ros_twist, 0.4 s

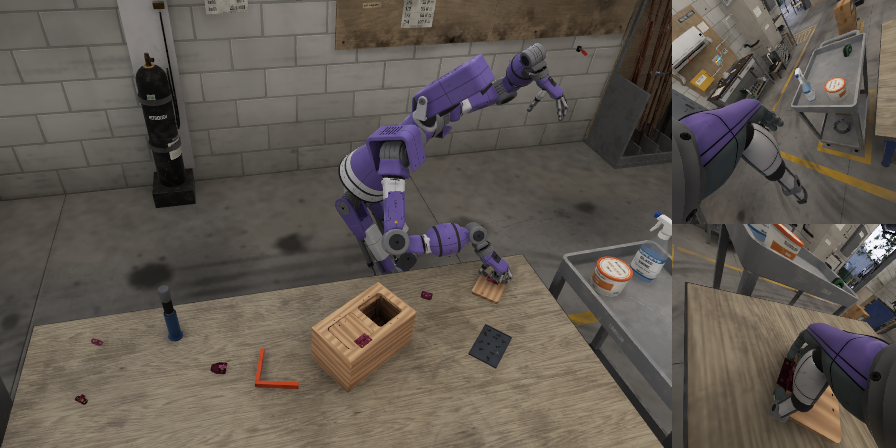R 524 -182 5, 2 0 -100, 100 2 2, 32, tips 16 14 109, 16 79 110, 6 43 74, -10 40 66. L 462 281 480, 0 1 -100, -100 0 0, 96, tips 15 12 123, 21 -106 124, 4 -106 125, -13 -107 122. Base. Camera 680 -1657 1386, -38 66 -64, 85 52 3

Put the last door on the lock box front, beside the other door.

right_twist: {linear: {x: 0.000, y: 0.000, z: 0.000}, angular: {x: 0.00, y: 0.00, z: 0.00}}
right_gripper: {position: 0.008}
right_thumb: {thumb_x: 0.002, thumb_y: 0.025, thumb_z: -0.004}
right_index: {index_x: 0.003, index_y: -0.024, index_z: -0.007}
right_middle: {middle_x: 0.000, middle_y: 0.000, middle_z: -0.008}
right_ring: {ring_x: 0.000, ring_y: 0.002, ring_z: -0.009}
left_twist: {linear: {x: 0.000, y: 0.000, z: 0.000}, angular: {x: 0.00, y: 0.00, z: 0.00}}
left_gripper: {position: 0.096}
left_thumb: {thumb_x: 0.000, thumb_y: 0.000, thumb_z: 0.000}
left_index: {index_x: 0.000, index_y: 0.000, index_z: 0.000}
left_middle: {middle_x: 0.000, middle_y: 0.000, middle_z: 0.000}
left_ring: {ring_x: 0.000, ring_y: 0.000, ring_z: 0.000}
cmd_vel: {linear: {x: 0.000, y: 0.000}, angular: {z: 0.000}}
